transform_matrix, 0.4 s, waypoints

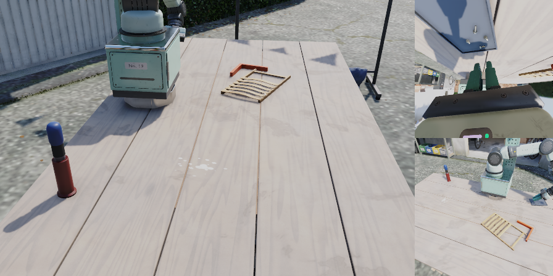R 14 372 61, 2 -69 -73, 97 19 -15, 13. Camera 402 -1425 634, -11 87 -48, 99 13 0
matrix: -0.240 0.971 0.021 0.014 0.703 0.189 -0.686 0.372 -0.670 -0.150 -0.727 0.061; gripper: 0.013

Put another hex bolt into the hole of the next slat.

matrix: -0.113 0.987 0.117 -0.018 0.678 0.162 -0.717 0.393 -0.727 -0.002 -0.687 0.035
